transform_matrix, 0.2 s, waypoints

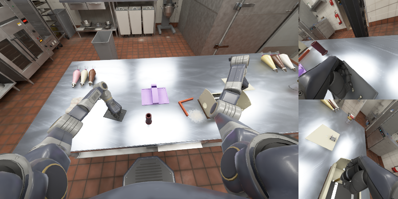R 537 -615 153, 2 6 -100, -17 -98 -7, 27, tips 15 28 123, 24 69 125, 7 71 125, -10 43 56, -21 42 51. L 463 221 -3, -15 10 -98, 65 76 -2, 0, tips 18 -39 105, 19 -52 107, 7 -44 64, -10 -42 57, -21 -41 52. Base. Camera 107 -7 672, 59 -4 -80, -7 -100 0
right matrix: 0.985 -0.170 0.022 0.537 -0.171 -0.983 0.063 -0.615 0.010 -0.066 -0.998 0.153; gripper: 0.027; thumb: 0.015 0.028 0.123; index: 0.024 0.069 0.125; middle: 0.007 0.071 0.125; ring: -0.010 0.043 0.056; little: -0.021 0.042 0.051
left matrix: -0.746 0.650 -0.147 0.463 0.642 0.760 0.103 0.221 0.178 -0.018 -0.984 -0.003; gripper: 0.000; thumb: 0.018 -0.039 0.105; index: 0.019 -0.052 0.107; middle: 0.007 -0.044 0.064; ring: -0.010 -0.042 0.057; little: -0.021 -0.041 0.052
base: 0.000 0.000 0.000

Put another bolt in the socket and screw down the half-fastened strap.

right matrix: 0.985 -0.170 0.022 0.538 -0.171 -0.983 0.062 -0.615 0.011 -0.065 -0.998 0.154; gripper: 0.012; thumb: 0.019 0.058 0.111; index: 0.021 0.055 0.121; middle: 0.006 0.055 0.118; ring: -0.011 0.043 0.056; little: -0.021 0.041 0.051
left matrix: -0.746 0.649 -0.150 0.463 0.641 0.761 0.103 0.222 0.181 -0.019 -0.983 0.004; thumb: 0.018 -0.041 0.105; index: 0.020 -0.049 0.106; middle: 0.006 -0.044 0.065
